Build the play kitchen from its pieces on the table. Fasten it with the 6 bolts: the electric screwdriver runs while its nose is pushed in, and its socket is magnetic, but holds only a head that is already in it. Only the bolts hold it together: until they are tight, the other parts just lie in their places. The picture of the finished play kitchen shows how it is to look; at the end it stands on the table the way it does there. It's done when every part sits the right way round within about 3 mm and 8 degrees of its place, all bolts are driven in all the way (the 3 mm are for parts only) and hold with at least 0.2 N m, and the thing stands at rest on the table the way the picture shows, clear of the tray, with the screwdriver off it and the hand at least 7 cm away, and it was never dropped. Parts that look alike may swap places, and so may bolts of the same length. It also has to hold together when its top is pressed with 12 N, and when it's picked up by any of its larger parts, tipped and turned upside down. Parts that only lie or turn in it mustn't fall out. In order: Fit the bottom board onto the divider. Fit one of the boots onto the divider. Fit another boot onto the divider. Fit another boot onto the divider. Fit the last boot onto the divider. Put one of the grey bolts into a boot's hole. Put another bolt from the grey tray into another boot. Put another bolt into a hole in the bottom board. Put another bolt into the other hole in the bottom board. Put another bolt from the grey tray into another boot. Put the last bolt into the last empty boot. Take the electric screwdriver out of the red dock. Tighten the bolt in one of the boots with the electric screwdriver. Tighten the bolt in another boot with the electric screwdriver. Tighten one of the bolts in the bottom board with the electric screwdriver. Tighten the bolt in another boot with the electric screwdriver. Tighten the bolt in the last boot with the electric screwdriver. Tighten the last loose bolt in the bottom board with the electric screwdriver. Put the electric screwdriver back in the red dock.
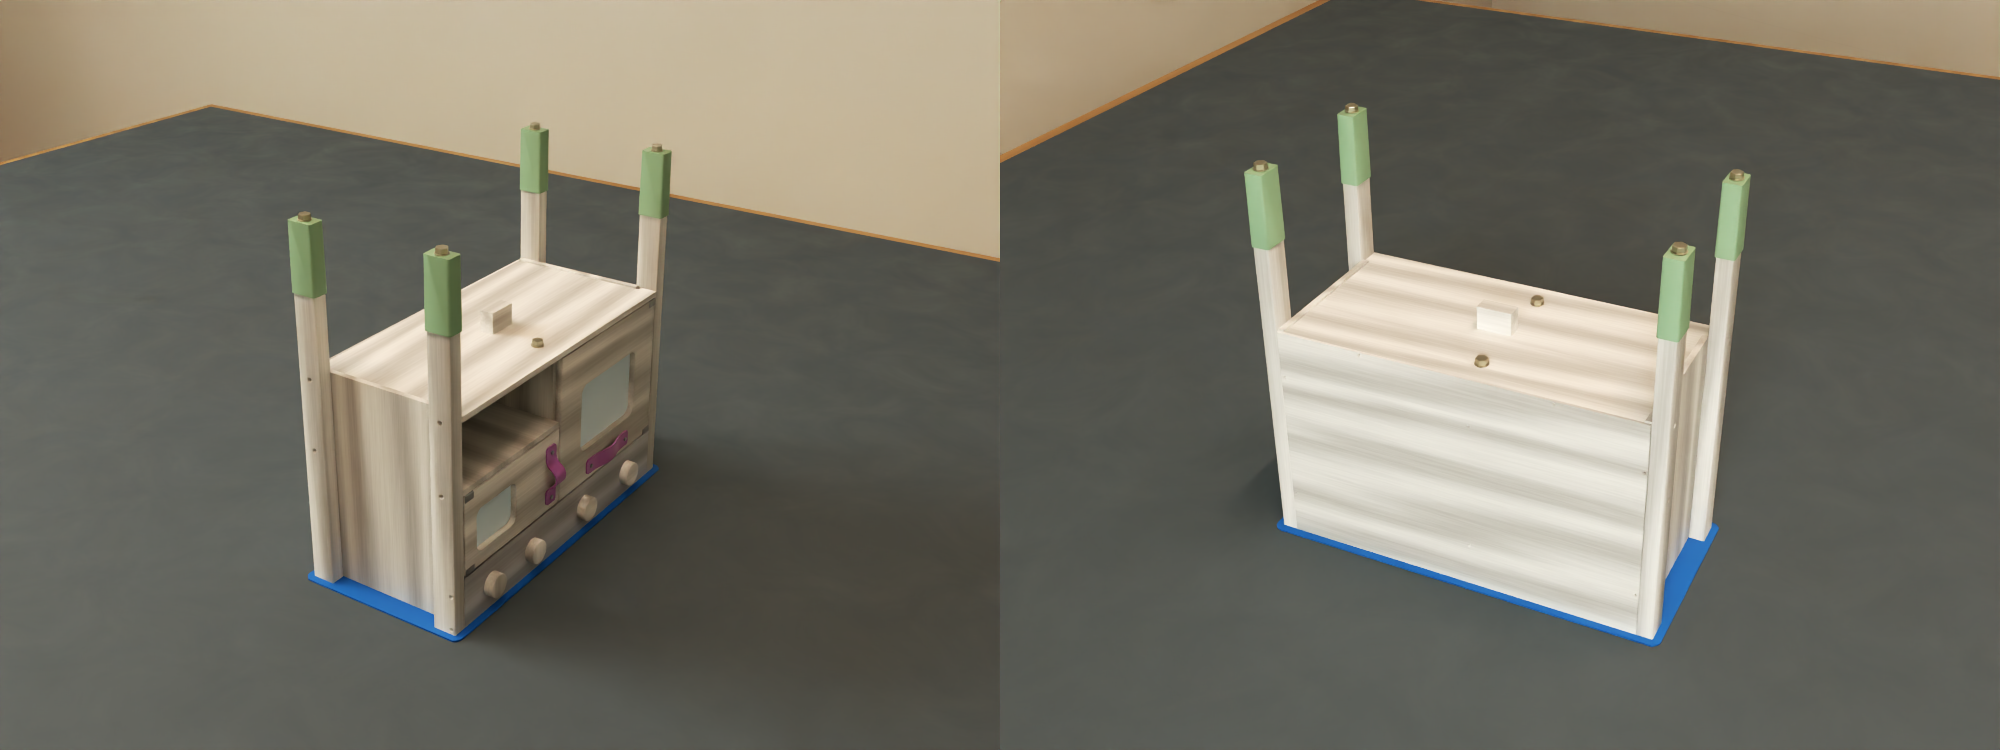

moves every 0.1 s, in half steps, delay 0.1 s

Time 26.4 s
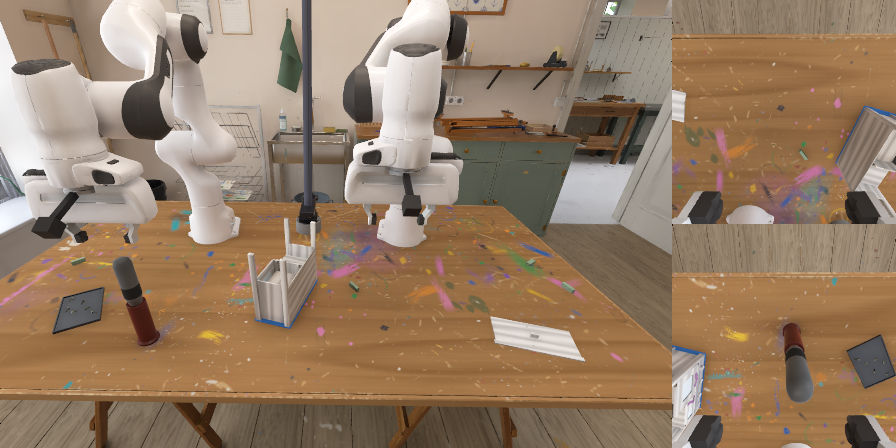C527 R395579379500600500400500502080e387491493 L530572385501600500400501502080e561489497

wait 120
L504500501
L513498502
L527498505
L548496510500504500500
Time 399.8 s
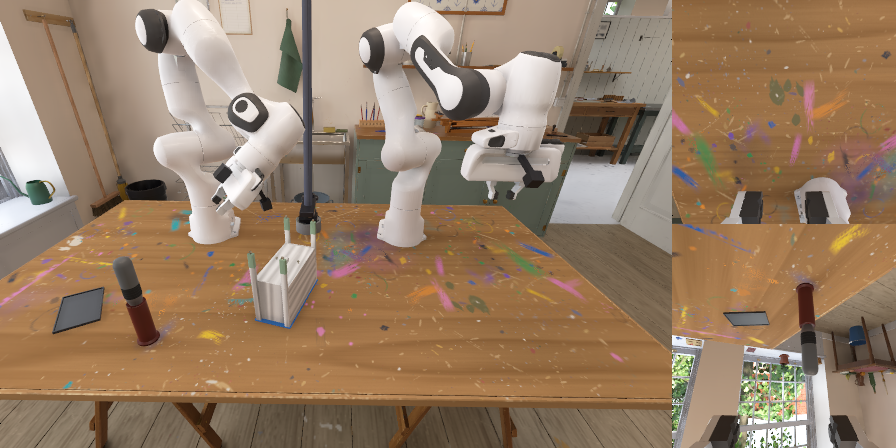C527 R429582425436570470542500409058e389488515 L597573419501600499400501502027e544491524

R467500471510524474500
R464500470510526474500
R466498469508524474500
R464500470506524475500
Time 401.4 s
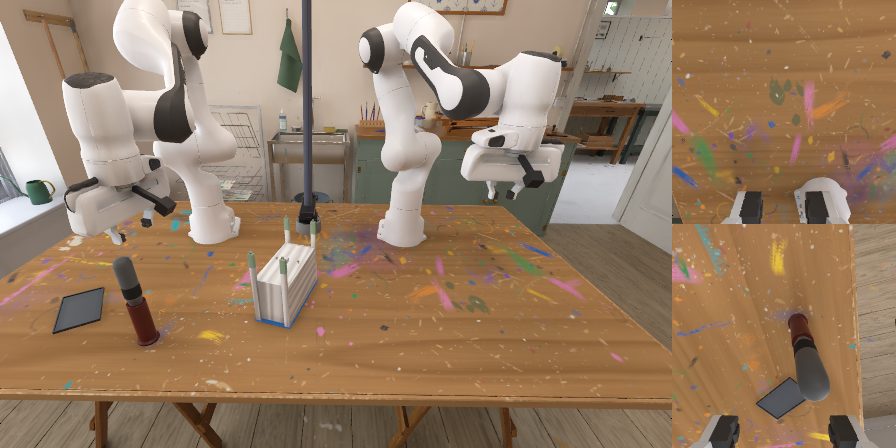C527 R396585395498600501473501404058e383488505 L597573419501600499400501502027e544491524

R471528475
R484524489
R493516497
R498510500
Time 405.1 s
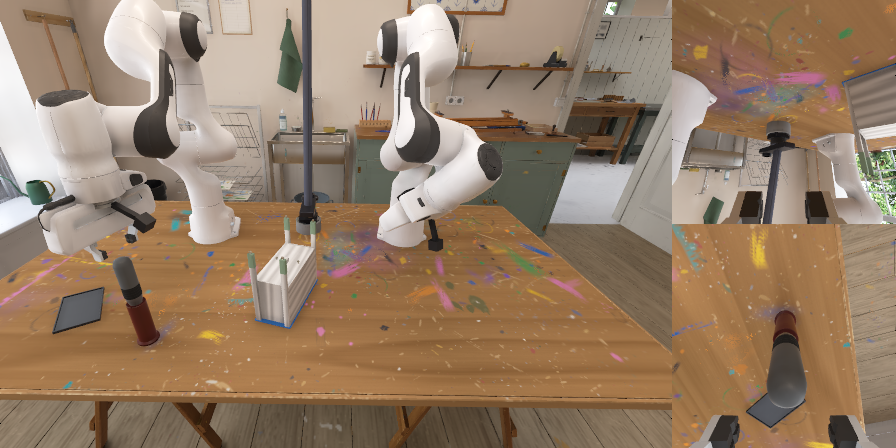C527 R390591390500600500471500404058e385490498 L541598434457571556421501438027e557489502

L445518510520476521500
L445520510520474523500
L447522509518474523500
L447524509518474523500
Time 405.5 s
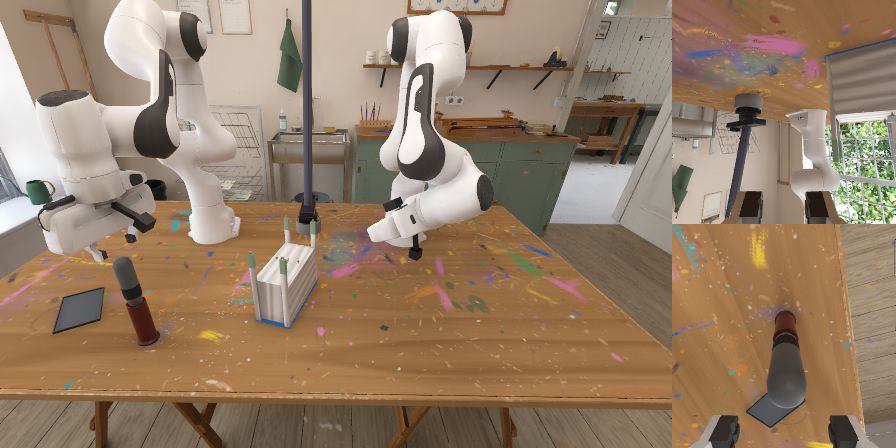C527 R390591390500600500471500404058e385490498 L529602437437554556434501425027e563490495

L447522509517474526500
L447522509515472526500
L446522507513472526500
L441524508513474526500e539520455
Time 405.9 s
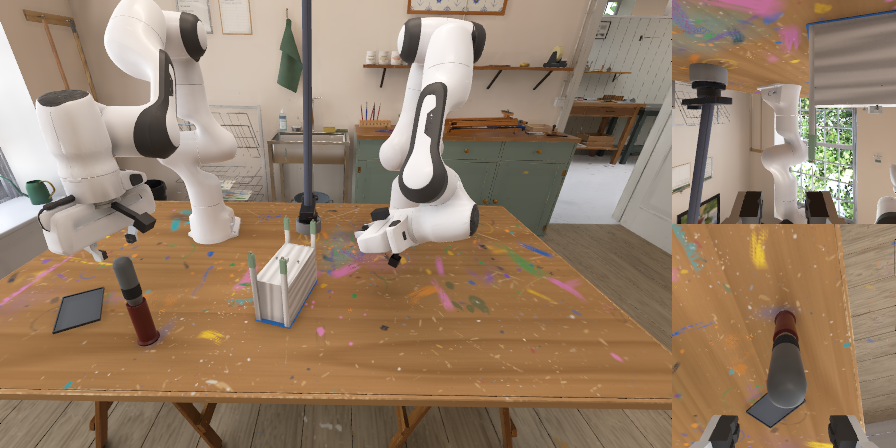C527 R390591390500600500471500404058e385490498 L517607439419534548449500414027e568492487

L437524509511474527500
L431526512510476525500
L426530517507480519500
L430530518504486513500
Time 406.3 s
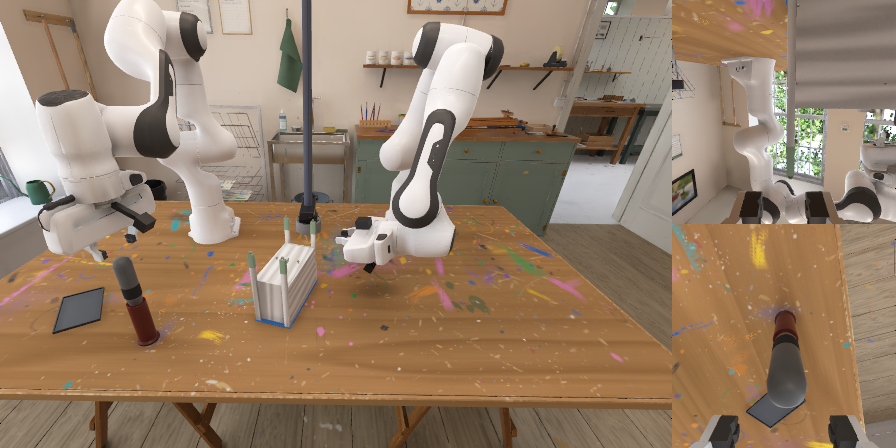C527 R390591390500600500471500404058e385490498 L502613442408515535464500407027e576497476

L442526514501492508500
L457520509
L469514507
L483508505
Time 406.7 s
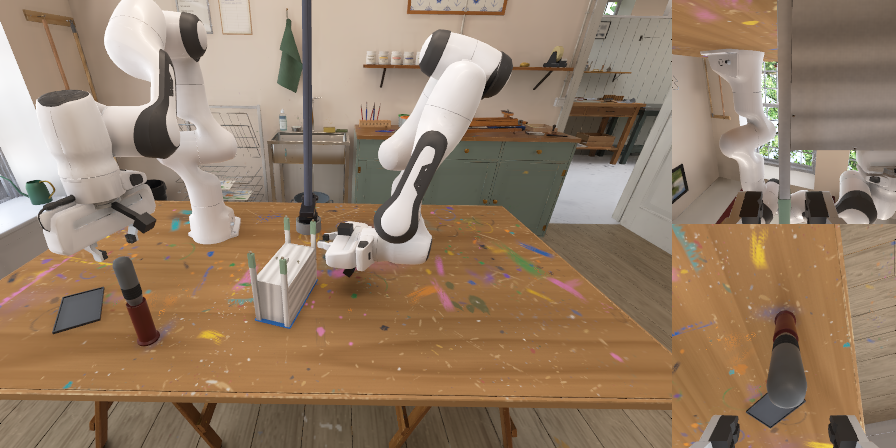C527 R390591390500600500471500404058e385490498 L491617445405509531468500405027e578504465

L494504501500498500500
L500500500
hold
hold
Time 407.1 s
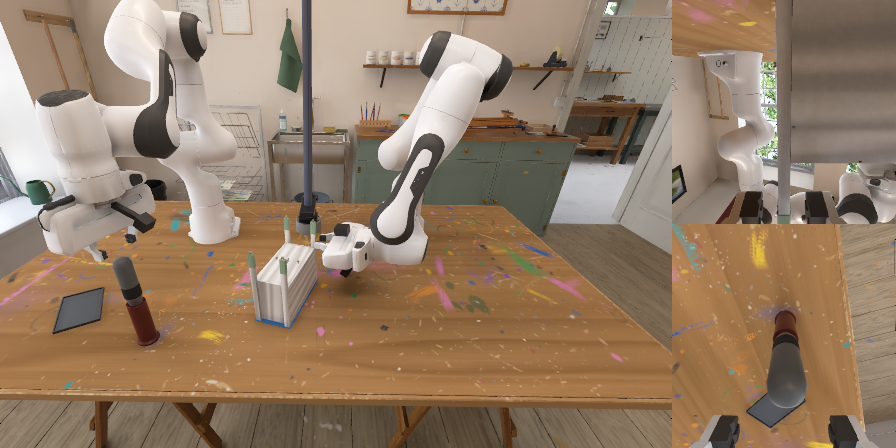C527 R390591390500600500471500404058e385490498 L489618446405509530469500405027e578505464

L500500500
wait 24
L498500500
L494500501
L490500502
L487500504
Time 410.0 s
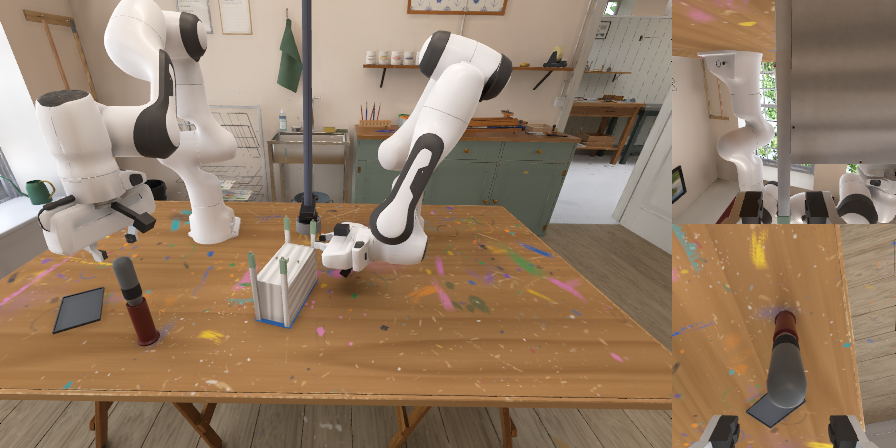C527 R390591390500600500471500404058e385490498 L489618446405509530469500405027e578505464

L483498505
L483498505
L487500504
L490500504500498498500
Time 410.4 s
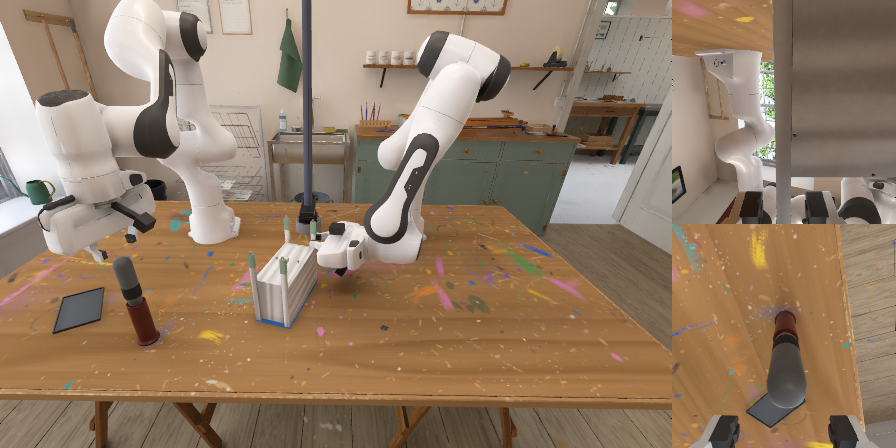C527 R390591390500600500471500404058e385490498 L485618447405509531469500405027e577505463

hold
hold
L500500500
L500500500500500502473
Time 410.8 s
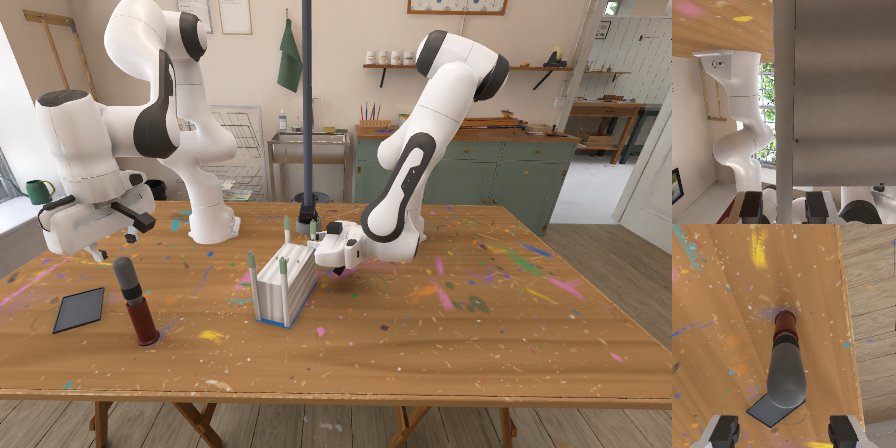C527 R390591390500600500471500404058e385490498 L484618447405510530470500405027e576505463

hold
L500500500500500500500
hold
hold
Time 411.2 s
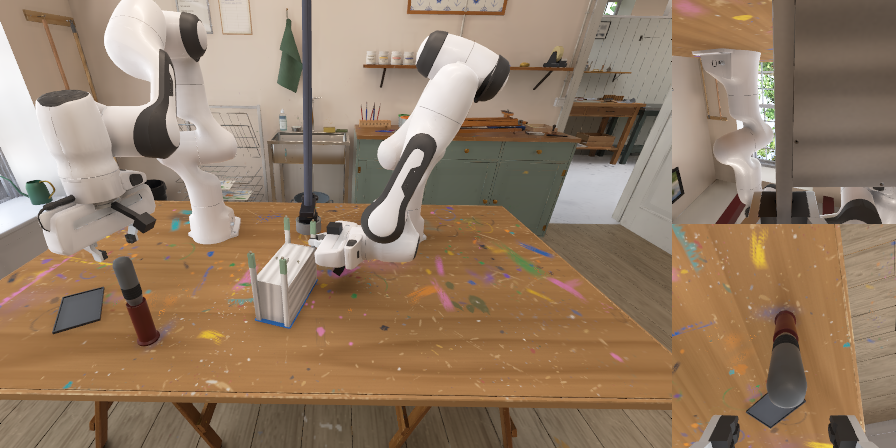C527 R390591390500600500471500404058e385490498 L484618447405509530470500405008e576505463

hold
hold
hold
hold
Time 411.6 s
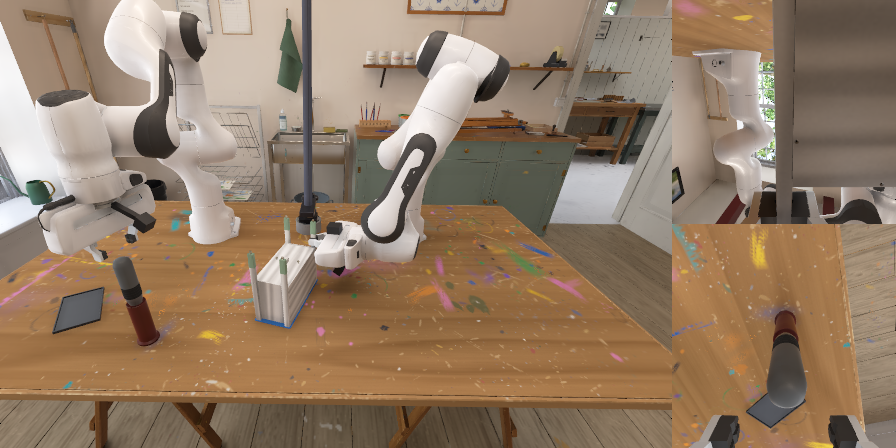C527 R390591390500600500471500404058e385490498 L484618447405509530470500405008e576505463

hold
hold
hold
L500502500
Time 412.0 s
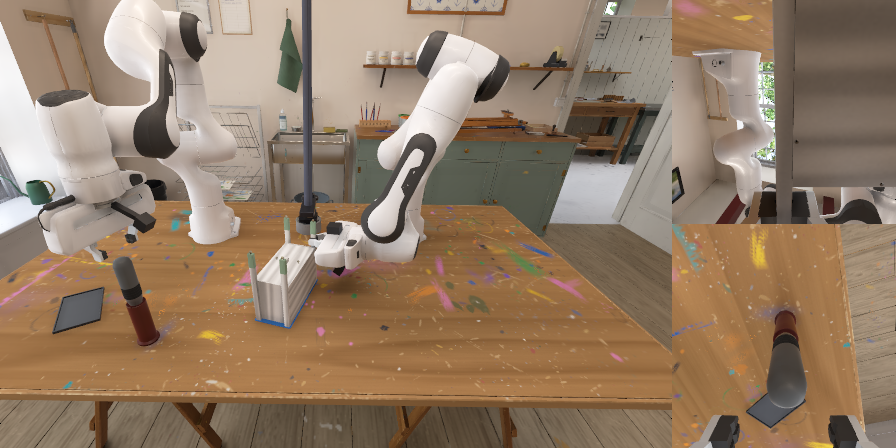C527 R390591390500600500471500404058e385490498 L484618447405509530470500405008e576505463

L500504500
hold
hold
hold
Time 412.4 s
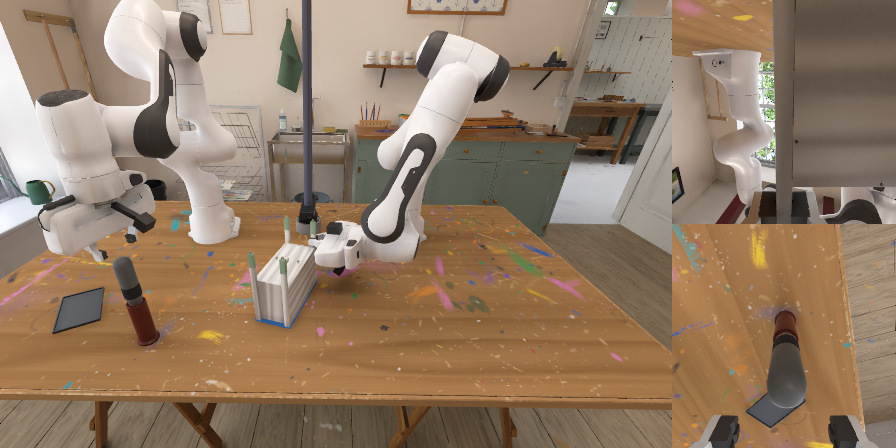C527 R390591390500600500471500404058e385490498 L484618447405509530470500405008e576505463

hold
hold
hold
hold
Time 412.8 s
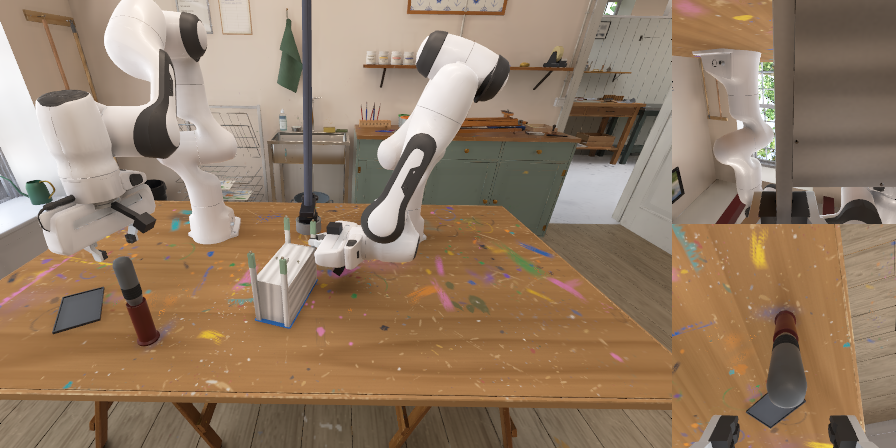C527 R390591390500600500471500404058e385490498 L484618447405509530470500405008e576505463

hold
hold
hold
L500502500
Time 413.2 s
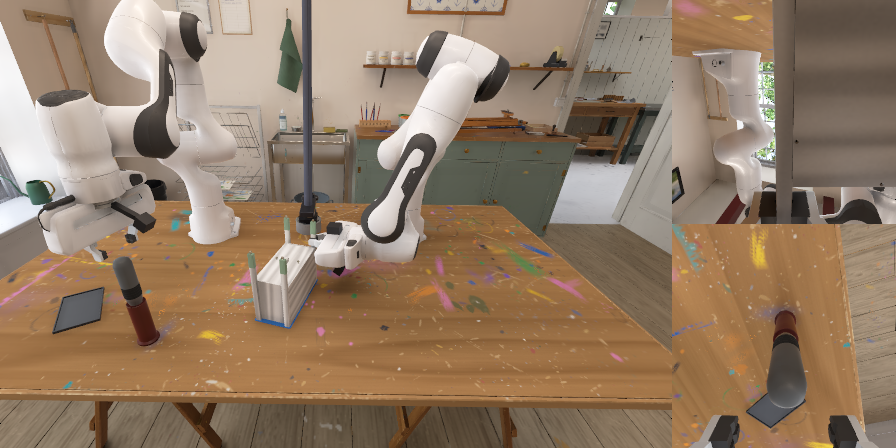C527 R390591390500600500471500404058e385490498 L484618447405509530470500405008e576505463

hold
hold
hold
hold
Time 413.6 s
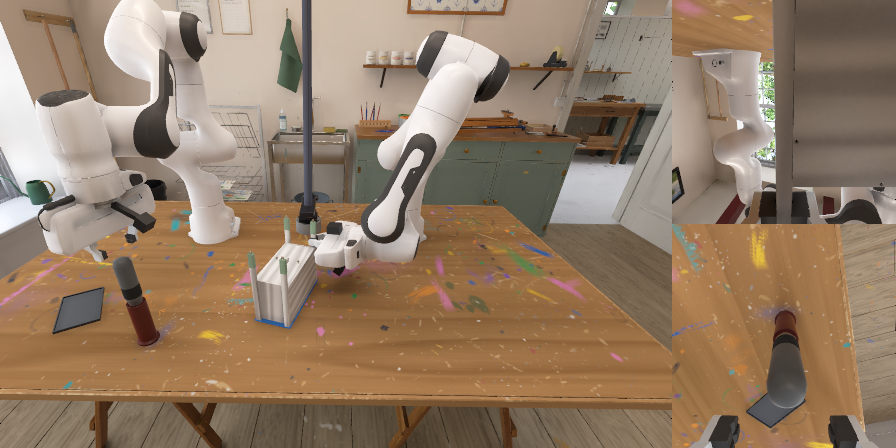C527 R390591390500600500471500404058e385490498 L484618447405509530470500405008e576505463

hold
L500504500
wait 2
L500502500
hold
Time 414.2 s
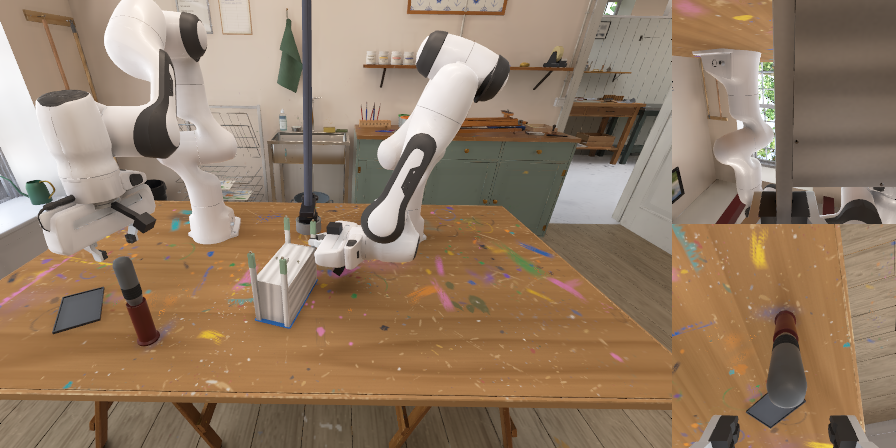C527 R390591390500600500471500404058e385490498 L484618447405509530470500405008e576505463

hold
hold
hold
hold
L500504500
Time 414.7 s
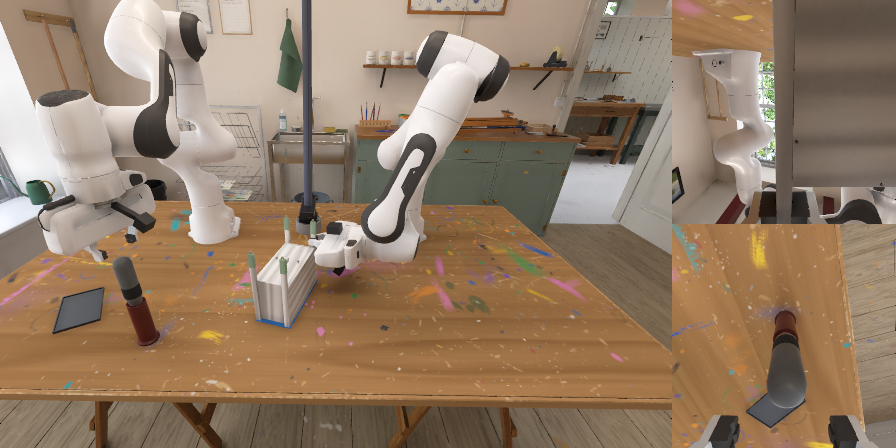C527 R390591390500600500471500404058e385490498 L484618447405509530470500405008e576505463

hold
hold
L500502500
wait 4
L500504500
hold
L500502500
hold
hold
R500506500
R500512500 L500504500
R500522500
R500530498
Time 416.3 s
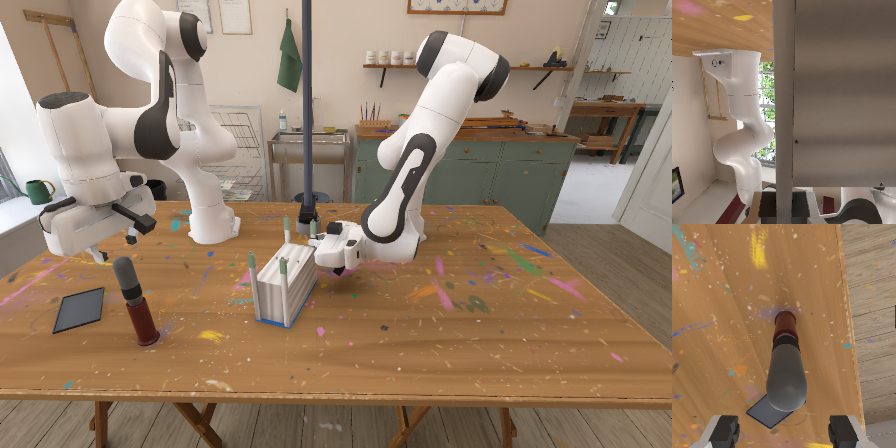C527 R390592390500600500471500404058e385490498 L484618447405509530470500405008e576505463

R500538498 L500502500
R500538500
R500532502
R500528502
